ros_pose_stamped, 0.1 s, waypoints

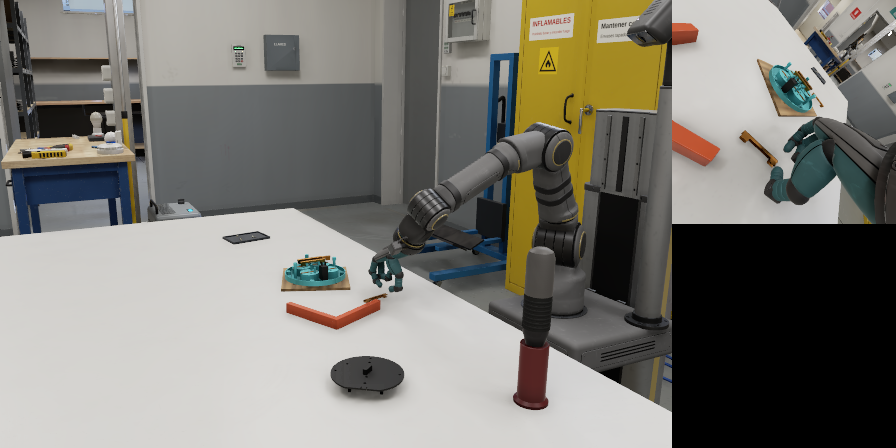R 500 -21 14, 0 1 -100, 22 -97 -1, 14, tips 14 21 91, 14 58 91, 5 37 62. Base. Camera 1077 1048 448, -39 -89 -23, -92 40 -1
pose: {position: {x: 0.5002, y: -0.0206, z: 0.0137}, orientation: {x: -0.994, y: -0.113, z: 0.001, w: 0.003}}
gripper: {position: 0.0136}
thumb: {thumb_x: 0.0136, thumb_y: 0.0212, thumb_z: 0.0911}
index: {index_x: 0.0141, index_y: 0.0581, index_z: 0.0913}
middle: {middle_x: 0.0053, middle_y: 0.0368, middle_z: 0.0622}
base: {forward: 0.0000, left: 0.0000, turn_left: 0.000}

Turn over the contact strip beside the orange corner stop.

pose: {position: {x: 0.4986, y: -0.0203, z: 0.0178}, orientation: {x: -0.994, y: -0.113, z: 0.002, w: 0.003}}
gripper: {position: 0.0140}
thumb: {thumb_x: 0.0137, thumb_y: 0.0211, thumb_z: 0.0911}
index: {index_x: 0.0139, index_y: 0.0580, index_z: 0.0916}
middle: {middle_x: 0.0053, middle_y: 0.0368, middle_z: 0.0624}
base: {forward: -0.0007, left: -0.0007, turn_left: 0.000}
